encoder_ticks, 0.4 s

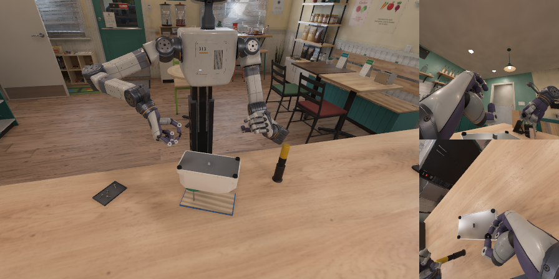R joints 34 70 -42 116 77 -43 105, 533 -217 272, 17 91 -37, 70 -38 -61, 4, tips 18 32 106, 19 59 107, 7 44 67, -10 42 59, -21 40 53. L joints 21 7 -11 80 129 -59 -62, 563 9 312, 0 -100 -4, -50 3 -87, 19, tips 17 -23 107, 17 -71 108, 6 -43 74, -10 -40 66, -21 -39 59. Torso joints 755. Base. Camera 1192 -284 687, -81 22 -55, 25 97 2
2433,2848,1567,3370,2921,1561,3242,4,18,32,106,19,59,107,7,44,67,-10,42,59,-21,40,53,2287,2122,1920,2961,3514,1378,1348,19,17,-23,107,17,-71,108,6,-43,74,-10,-40,66,-21,-39,59,755,0,0,2048

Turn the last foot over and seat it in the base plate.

2437,2695,1554,3357,2859,1619,3249,2,17,33,105,19,56,106,7,44,67,-10,41,60,-21,41,54,2287,2122,1920,2961,3515,1378,1348,19,17,-24,107,16,-71,108,6,-43,74,-10,-40,66,-21,-39,59,755,0,0,2048
